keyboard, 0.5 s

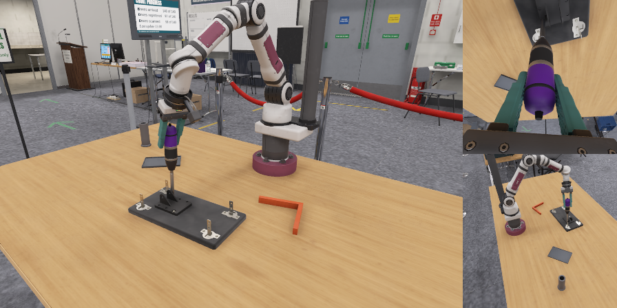R -179 277 773, -29 90 33, -80 -4 -60, 36. Camera 1232, 0 38 93, 100 0 0

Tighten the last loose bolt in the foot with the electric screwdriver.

> a6 w1 l3 x10
